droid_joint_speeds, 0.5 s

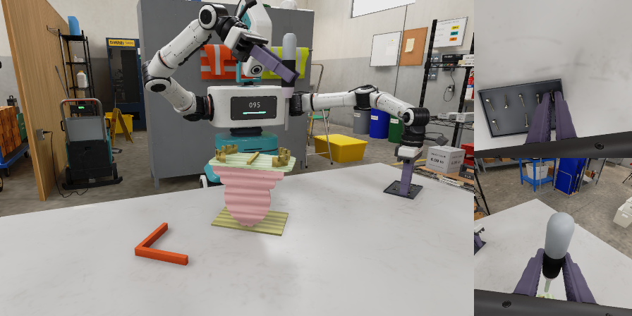R joints 119 32 -85 66 -69 63 -6, 655 -93 405, 58 59 -56, 71 -71 -1, 32. L joints 104 46 -116 62 -74 81 44, 567 405 15, 0 0 -100, 52 -85 -1, 7. Torso joints 205. Base. Camera 1328 -427 409, -92 27 -27, 29 96 0

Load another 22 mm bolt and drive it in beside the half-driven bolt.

[0.00, 0.00, 0.00, 0.00, 0.00, 0.00, 0.00, 1.00, 0.00, 0.00, 0.00, 0.00, 0.00, 0.01, 0.00, 1.00, 0.000, 0.000, 0.000, 0.000]
